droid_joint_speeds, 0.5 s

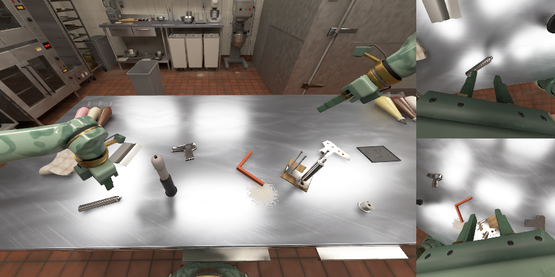R joints 115 68 -97 86 -98 87 -45, 567 -396 308, 34 32 -88, 60 -80 -6, 42. L joints 101 66 -107 126 -138 112 -11, 377 339 140, -7 24 -97, -58 -80 -16, 38. Torso joints 294. Base. Head 0 46. Camera 164 0 570, 69 0 -72, 0 -100 0

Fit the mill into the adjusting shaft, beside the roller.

[0.00, 0.00, 0.00, 0.00, 0.00, 0.00, 0.00, 0.62, -0.01, 0.07, -0.21, -0.01, -0.11, -0.11, -0.67, 0.61, 0.000, 0.000, 0.000, 0.000, 0.00, 0.00]
